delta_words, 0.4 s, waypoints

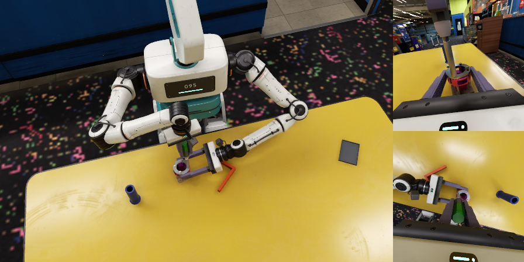R -99 1166 660, 1 100 0, -93 1 -37, 28. L -128 1317 665, -95 22 -22, -23 0 97, 72. Base. Camera 1379, -4 84 54, 100 5 0

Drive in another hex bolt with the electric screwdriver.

R left 5 up 17 near 3 cw 1 close 10 L right 0 tipaway 0 close 7 B500500500
